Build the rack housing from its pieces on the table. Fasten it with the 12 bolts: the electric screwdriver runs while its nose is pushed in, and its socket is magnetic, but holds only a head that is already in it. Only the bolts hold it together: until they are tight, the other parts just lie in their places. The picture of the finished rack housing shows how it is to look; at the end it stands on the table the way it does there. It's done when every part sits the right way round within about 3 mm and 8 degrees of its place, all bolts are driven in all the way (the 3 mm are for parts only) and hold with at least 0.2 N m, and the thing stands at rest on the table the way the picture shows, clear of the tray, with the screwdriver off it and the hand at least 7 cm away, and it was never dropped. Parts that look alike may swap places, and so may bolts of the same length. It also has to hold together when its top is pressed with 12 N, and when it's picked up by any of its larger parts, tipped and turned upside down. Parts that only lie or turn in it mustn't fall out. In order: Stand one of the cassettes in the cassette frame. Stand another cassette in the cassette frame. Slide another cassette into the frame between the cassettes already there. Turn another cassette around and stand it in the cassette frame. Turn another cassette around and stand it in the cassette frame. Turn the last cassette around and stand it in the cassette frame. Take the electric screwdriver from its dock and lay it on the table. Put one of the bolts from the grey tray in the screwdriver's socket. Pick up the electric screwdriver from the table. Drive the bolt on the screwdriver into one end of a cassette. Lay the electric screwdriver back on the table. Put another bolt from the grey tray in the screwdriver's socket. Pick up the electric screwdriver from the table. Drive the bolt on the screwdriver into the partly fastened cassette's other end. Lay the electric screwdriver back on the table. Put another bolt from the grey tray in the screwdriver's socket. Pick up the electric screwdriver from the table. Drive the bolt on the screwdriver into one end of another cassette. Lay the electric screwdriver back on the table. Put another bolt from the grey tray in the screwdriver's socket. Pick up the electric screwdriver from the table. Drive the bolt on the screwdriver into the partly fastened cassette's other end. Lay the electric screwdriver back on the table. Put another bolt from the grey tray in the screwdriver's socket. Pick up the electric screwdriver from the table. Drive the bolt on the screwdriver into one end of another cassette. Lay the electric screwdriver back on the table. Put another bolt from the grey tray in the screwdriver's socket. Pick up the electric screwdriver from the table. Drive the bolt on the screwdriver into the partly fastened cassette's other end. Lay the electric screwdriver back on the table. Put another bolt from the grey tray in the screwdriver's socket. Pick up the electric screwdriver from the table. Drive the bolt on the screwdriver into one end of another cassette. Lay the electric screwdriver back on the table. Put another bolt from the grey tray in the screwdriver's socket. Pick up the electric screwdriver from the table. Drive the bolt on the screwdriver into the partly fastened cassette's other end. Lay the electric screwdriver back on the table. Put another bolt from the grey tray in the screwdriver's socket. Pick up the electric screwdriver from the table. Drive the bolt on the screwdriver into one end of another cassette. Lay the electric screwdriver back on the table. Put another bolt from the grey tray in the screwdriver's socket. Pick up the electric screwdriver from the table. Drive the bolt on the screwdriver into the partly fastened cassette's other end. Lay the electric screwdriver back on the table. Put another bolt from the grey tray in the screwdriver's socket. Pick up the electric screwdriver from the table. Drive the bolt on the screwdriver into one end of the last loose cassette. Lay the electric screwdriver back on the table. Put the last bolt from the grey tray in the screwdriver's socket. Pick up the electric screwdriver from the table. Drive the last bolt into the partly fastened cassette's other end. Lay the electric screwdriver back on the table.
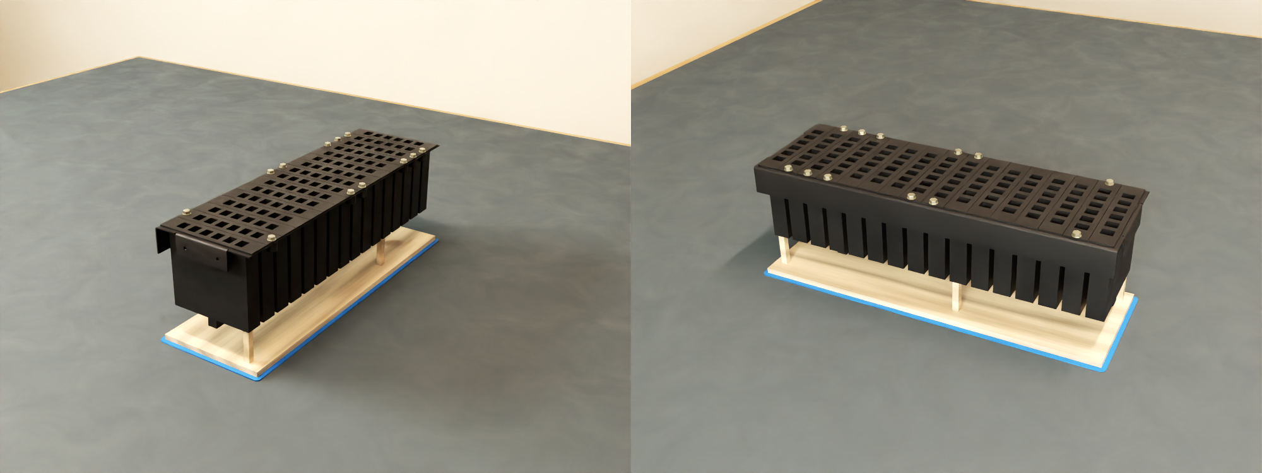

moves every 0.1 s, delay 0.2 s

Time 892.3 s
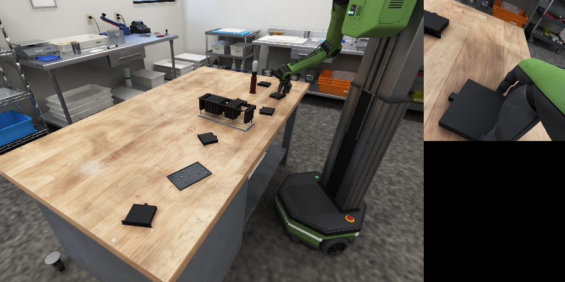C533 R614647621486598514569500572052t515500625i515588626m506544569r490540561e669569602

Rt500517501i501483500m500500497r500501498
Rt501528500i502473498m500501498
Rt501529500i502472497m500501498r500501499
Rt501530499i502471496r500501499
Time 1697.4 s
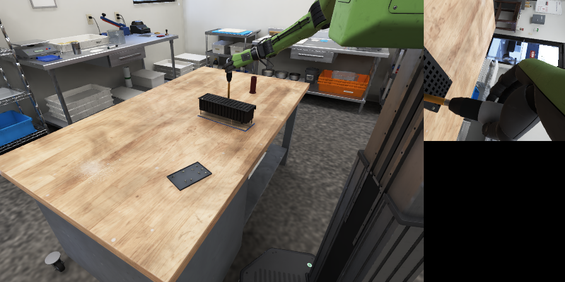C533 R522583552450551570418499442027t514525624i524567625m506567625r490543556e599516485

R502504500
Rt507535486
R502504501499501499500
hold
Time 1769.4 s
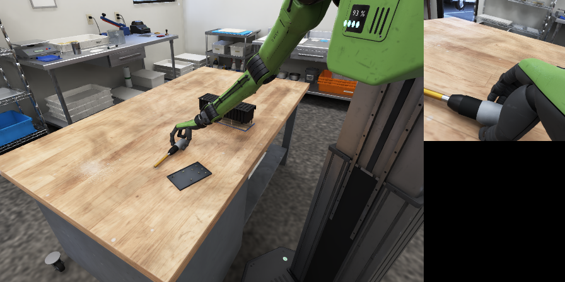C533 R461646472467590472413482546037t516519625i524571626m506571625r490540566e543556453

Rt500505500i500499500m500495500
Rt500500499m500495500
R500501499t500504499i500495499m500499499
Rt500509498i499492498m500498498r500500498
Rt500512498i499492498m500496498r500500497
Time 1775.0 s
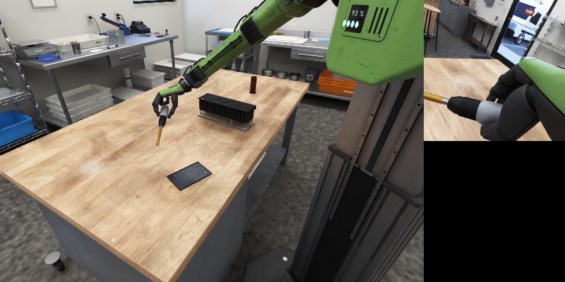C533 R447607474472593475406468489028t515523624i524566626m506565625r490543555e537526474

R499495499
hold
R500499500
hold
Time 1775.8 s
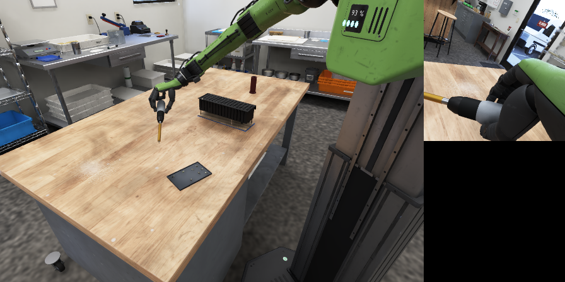C533 R446603473472593476408467479028t516523624i524566626m506565625r490543555e535522475

R517504529499503499500 B500500452
R520504531499504499500 B500500442
R521503527499504500500 B500500434
R519502520499503500500 B500500428
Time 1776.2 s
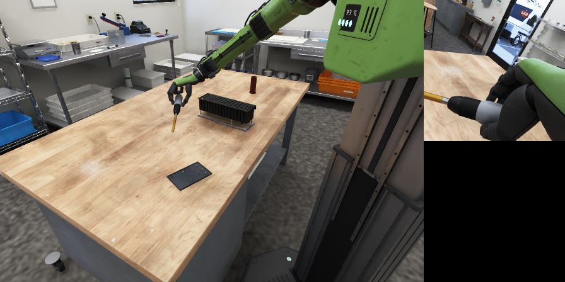C533 R465605498470593479406468494028t516523624i524566626m506565625r490543555e546524479

R516501514499503500500 B500500425
R512500509 B500500425
B500500428
R498499498 B500500434
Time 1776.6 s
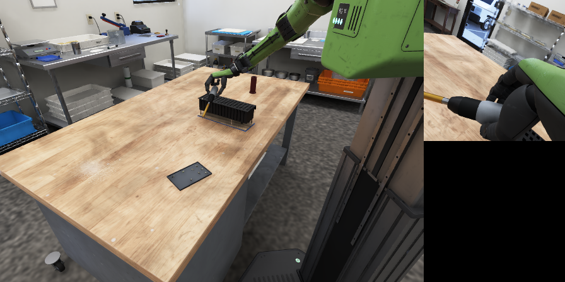C533 R506606529465593486407468519028t516523624i524566626m506565625r490543555e572527484

R490498494500499500500 B500500442
R483497491501498499500 B500500452
R477496488501497499500 B500500463
R472495486501497500500 B500500477
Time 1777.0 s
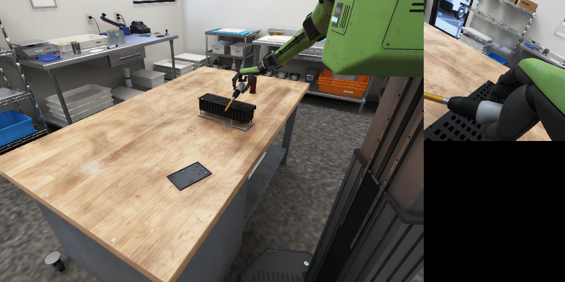C533 R536606541463593493413468536028t516523624i524566626m506565625r490543555e596527485

R469494484501496500500 B500500490
R469493482501496500500t503521494
R475494485501497501500
R484495490501498501500
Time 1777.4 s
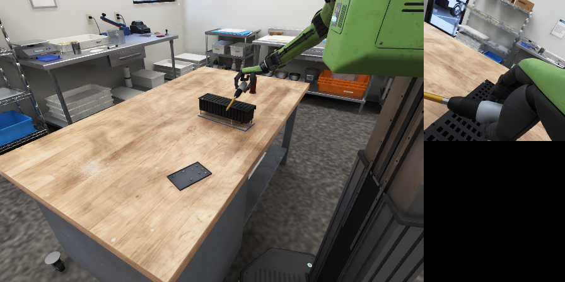C533 R535604538463593495413467536028t516523624i524566626m506565625r490543555e605524485

R493497495
hold
hold
hold
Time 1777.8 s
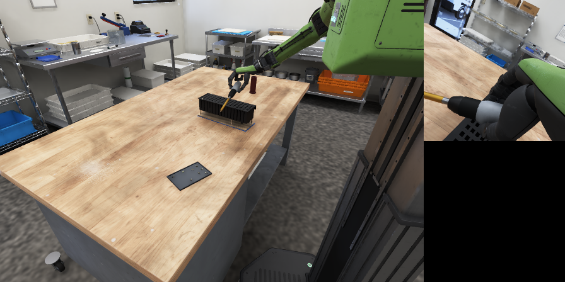C533 R528603534463593495412467533028t516523624i524566626m506565625r490543555e604523486

hold
hold
hold
hold
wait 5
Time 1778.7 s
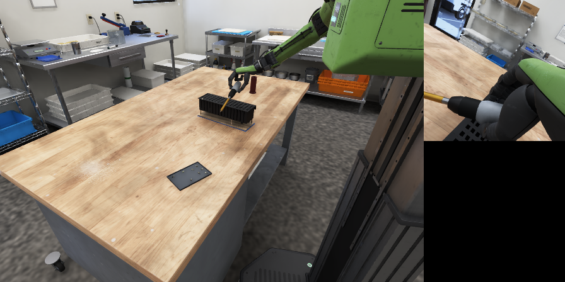C533 R528603534463593495412466533028t516523624i524566626m506565625r490543555e604523486

hold
R500498499
R500493499
R500484499
R500477499e500479500
R501475499e500477500
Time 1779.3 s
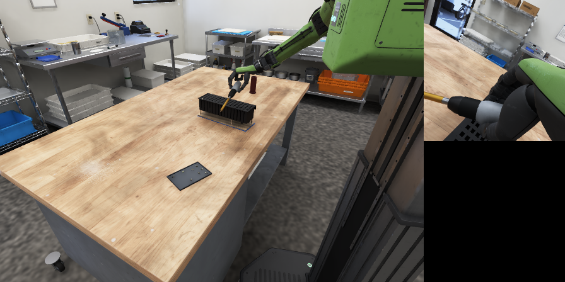C533 R528602534463593495412467533028t516523624i524566626m506565625r490543555e604522486

R501478499
R500485499
R500493500
R500498500
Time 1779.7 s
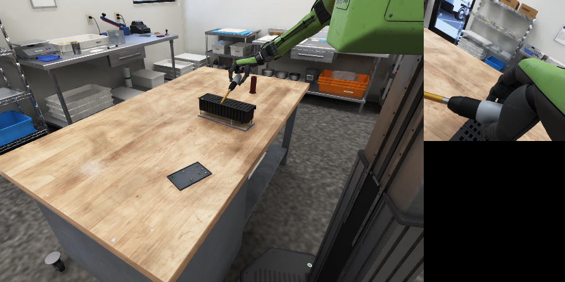C533 R528592534463593495412466533028t516523624i524566626m506565625r490543555e604512486

Rt502521495
hold
hold
hold
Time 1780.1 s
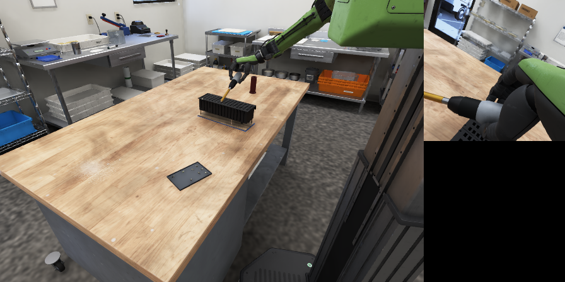C533 R528591534463593495412467533028t516523624i524566626m506565625r490543555e604511486

Rt503521494
R504500495497499500500
R510503486493497500500
R519505477488495499500
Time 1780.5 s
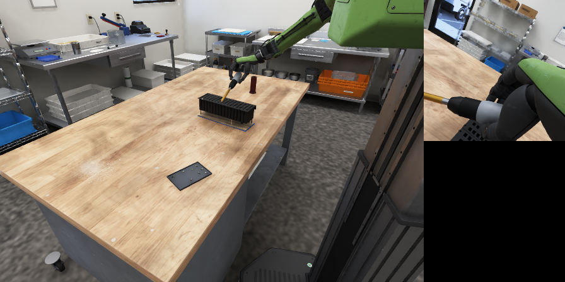C533 R528591534463593494412467533028t515523624i524566626m506565625r490543555e604511486

R527506470484494498500
R531505466482493498500
R532503463481493498500
R533501464481493497500
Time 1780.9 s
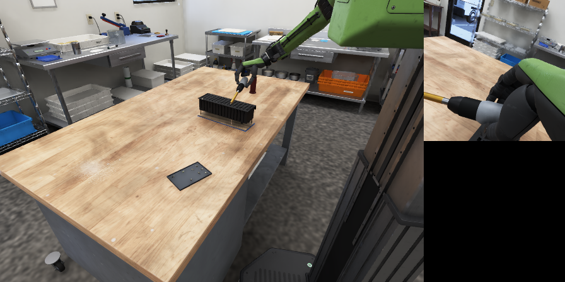C533 R537594523466590474409475532028t516523624i524566626m506565625r490543555e606510486

R535498464481493497500
R535494465482491498500
R535490467484490499500
R529488470490487503500
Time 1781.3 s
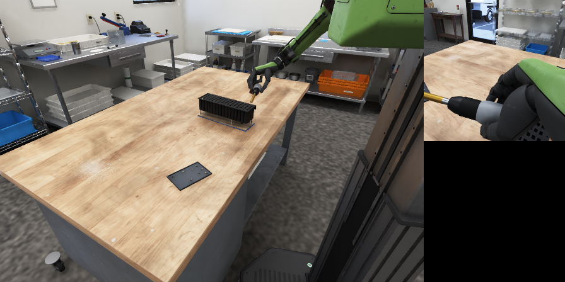C533 R552594506473581447405486528028t516523624i524566626m506565625r490543555e611508485

R521488474498484508500
R509491482505483511500
R498494491511485513500
R491497497514487515500
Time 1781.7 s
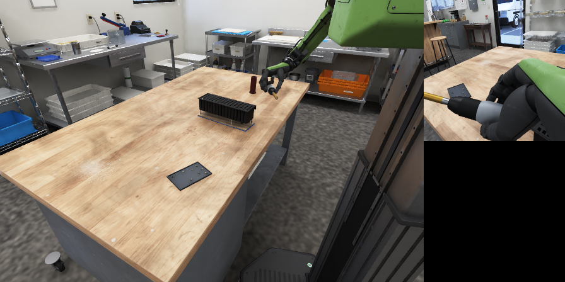C533 R563590494479574436402481510028t515523624i524566626m506565625r490543555e614506484

R488498499515489515500
R488499500515490515500
R488499500516490514500
R486499502516491514500
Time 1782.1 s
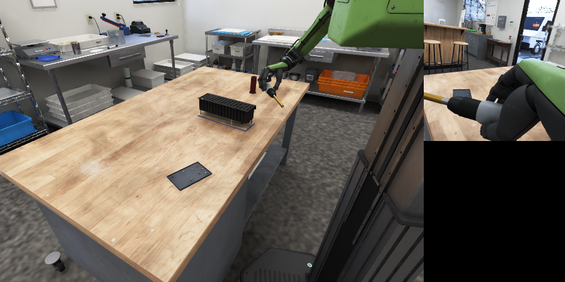C533 R559589493474582448409461485028t515523624i524566626m506565625r490543555e613506484

R483499504517492514500
R480499507518493514500
R477499510519494513500
R475499514520496512500
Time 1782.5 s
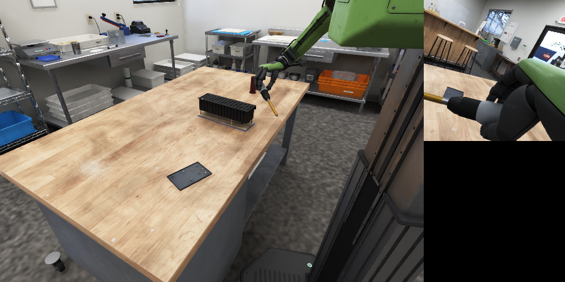C533 R552589495462586466422450463028t515523624i524566626m506565625r490543555e612506485

R473498517521497512500
R472498520521498511500
R472497522522500510500
R473497522521500509500
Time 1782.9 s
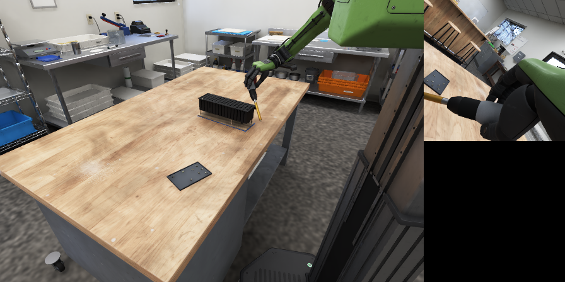C533 R541589503447584489434452443028t516523624i524566626m506565625r490543555e610508485

R483497514514500505500
R494499505
hold
hold
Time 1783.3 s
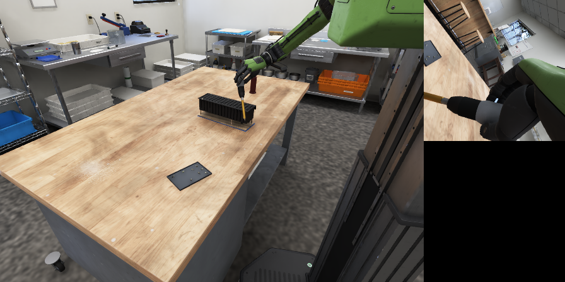C533 R531588511439579510439461431028t516523624i524566626m506565625r490543555e607509486

R500499500
hold
hold
hold
R498499501502500501500
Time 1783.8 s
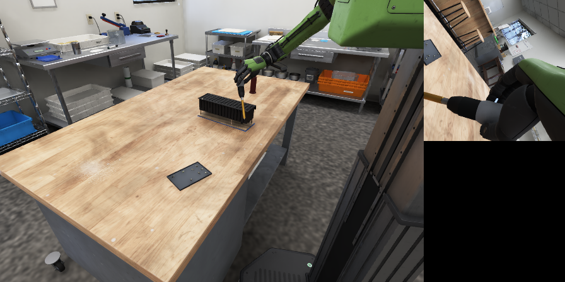C533 R531588511439579510438461432028t516523624i524566626m506565625r490543555e607509486

R495499504504501502500
R492499505505501502500
R491499505506501502500
R492499504506501502500
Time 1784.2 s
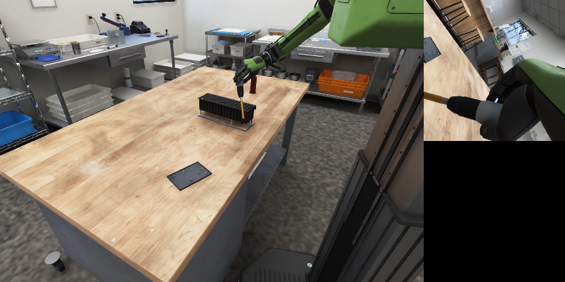C533 R530588512438578512439462431028t516523624i524566626m506565625r490543555e607509486

R494499503505501502500
R488497510510501503500
R477493519517502504500
R470489525522503505500
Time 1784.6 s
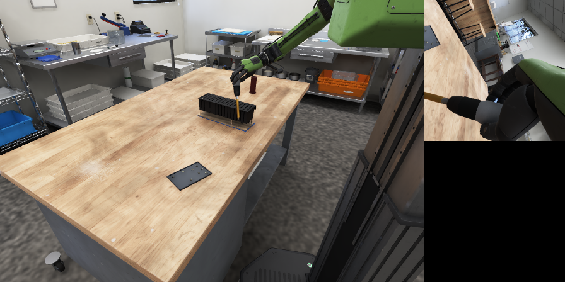C533 R527588515436575519439466428028t516523624i524566626m506565625r490543555e606510486

R470487528523504505500
R475487527522505504500
R479489522519505503500
R485492516514504502500
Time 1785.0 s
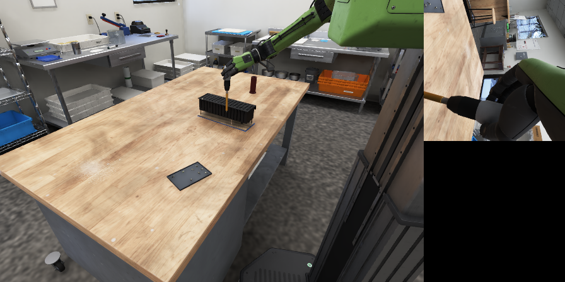C533 R516583526433561542437484424028t516523624i524566626m506565625r490543555e603511486

R490494511510502502500
R495496507505501501500
hold
Rt501521495
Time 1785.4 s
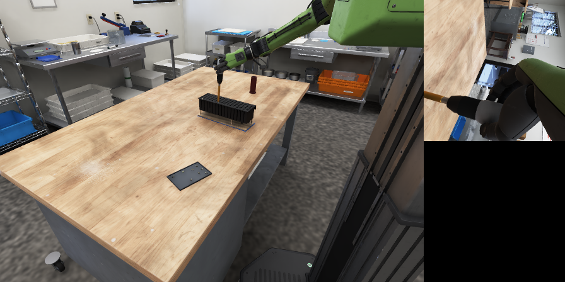C533 R509579534434547558433499426027t516523624i524566626m506565625r490543555e601513486

hold
hold
R499500499t501521494
hold
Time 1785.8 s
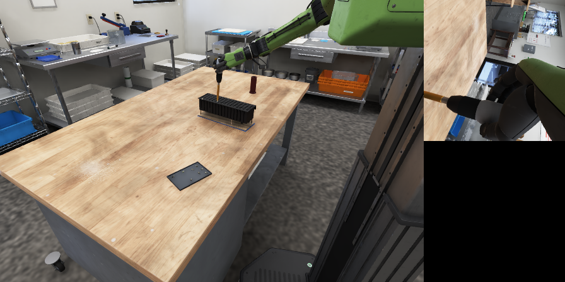C533 R509578535434547559433500426027t516523624i524566626m506565625r490543555e601513486

hold
R500499500501500500500
hold
R500499499
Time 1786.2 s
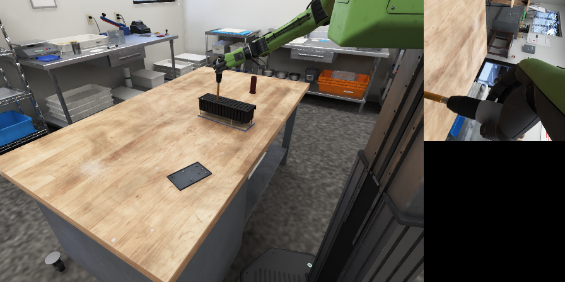C533 R508579535434547559433500426027t516523624i524566626m506565625r490543555e601514486

hold
hold
hold
hold
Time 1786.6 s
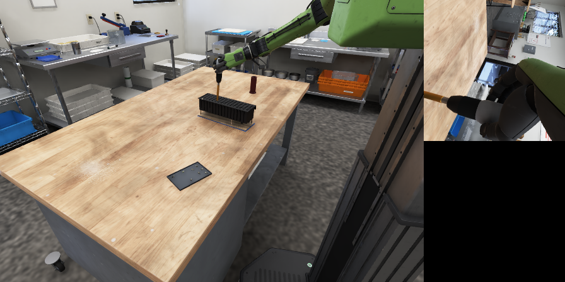C533 R508579535434546559433500426027t516523624i524566626m506565625r490543555e601514486

hold
R501499500m500494498
R502499500500500499500
R503499500499500497500
R502499499498501497500
R500500498499502497500
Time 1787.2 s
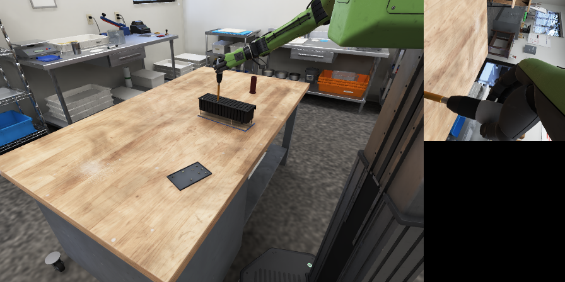C533 R509579535435547559433501426027t516523624i524566626m507565625r490543555e601513486

R500502498499502498500
R500502498499502499500
R500502499500502500500
hold
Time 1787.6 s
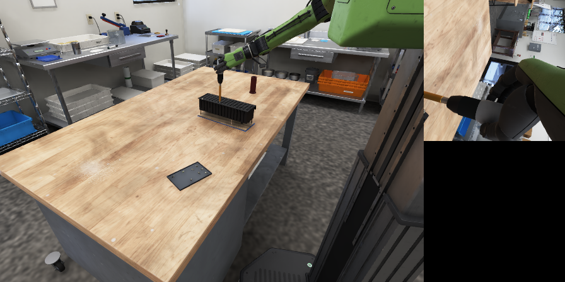C533 R509580535438551560431502427027t516523624i524566626m507565625r490543555e601511487

R500500500500501500500
hold
R500499499
hold
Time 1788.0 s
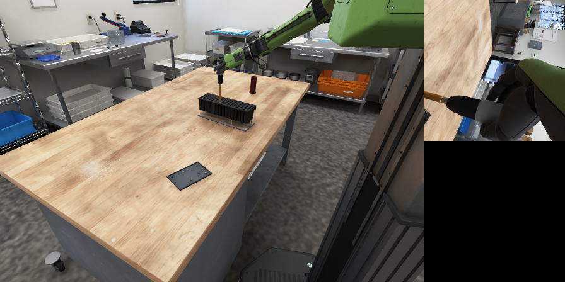C533 R509580535439551561430502429027t516523624i524566626m507565625r490543555e601512487

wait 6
R500499498
R499498497500499500500
R499498497t500520494
hold
hold
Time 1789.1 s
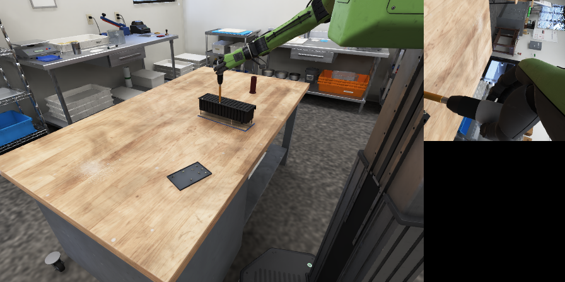C533 R509580534439551560431502428027t516523624i524566626m507565625r490543555e601512487

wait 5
Rt501521495
hold
hold
hold
R499500499500501500500
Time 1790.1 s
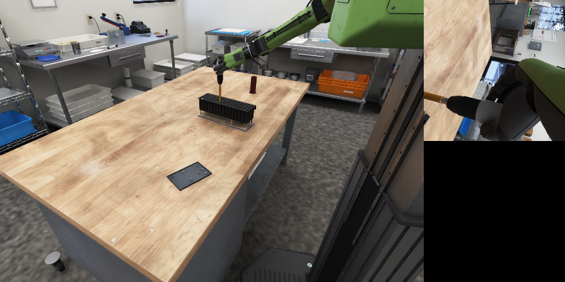C533 R509580534439551560431502428027t516523624i524566626m507565625r490543555e601511487

R498501499500502500500
R498503498500503500500
hold
R500500499
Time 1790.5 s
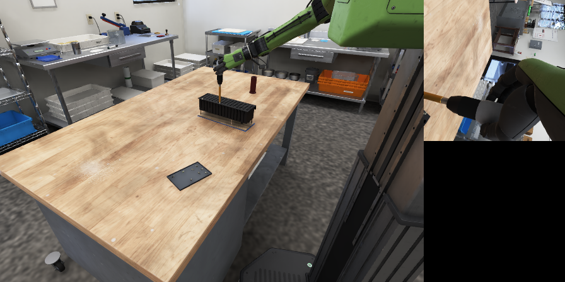C533 R509580534440551561430501429027t516523624i524566626m507565625r490543555e601512487

hold
hold
hold
hold
Rt502521494
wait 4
Rm499493497
hold
Rt502524493i497486496m499492497
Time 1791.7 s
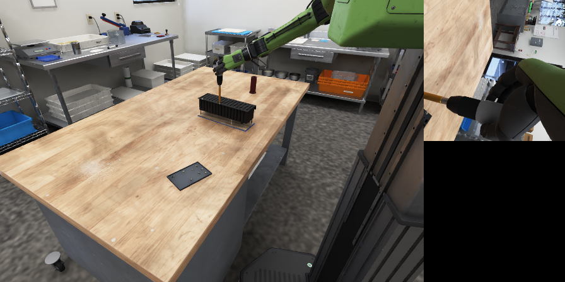C533 R509581534441551562428502430027t516523624i524566626m506565625r490543555e601513486

R502501501500500501500t503534488i497481494m499487495r500500501
R504502502499500502500t504535486m499486494
R503502501t504536486i497478493m499485494
R501502500500501501500
R500501500500502500500
R500502501
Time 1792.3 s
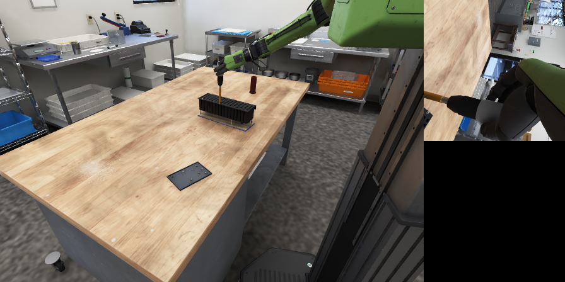C533 R510582535440551562428500430026t516524624i524567626m506565625r490543556e601514486

R500503501500501500500
R501503501500502500500
R501504500r500500499
hold
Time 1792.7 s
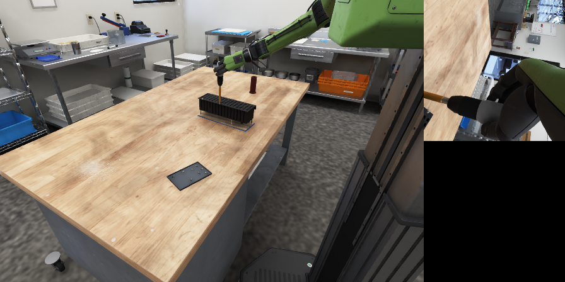C533 R509582535441550563427499432026t515524624i524566626m505565625r490543556e601515485

R501504500
R500504501500501499500m500485493
hold
hold
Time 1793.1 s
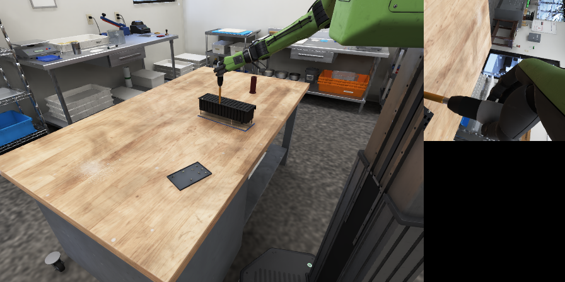C533 R509583534441550564426499432026t515524624i523566626m505565625r490543555e601516485

R502504500
R502504500500501500500
hold
R501504501
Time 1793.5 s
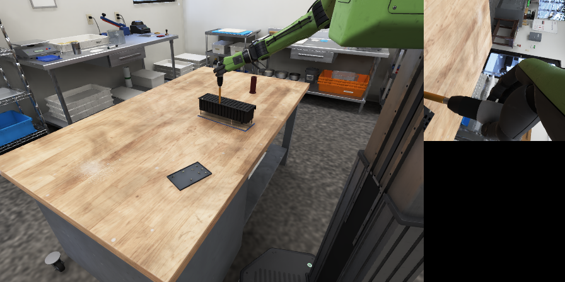C533 R509583534442550564426500433026t514524624i523566626m505565625r490543555e601516485

hold
R502504501
R502504501
R501504501500501499500
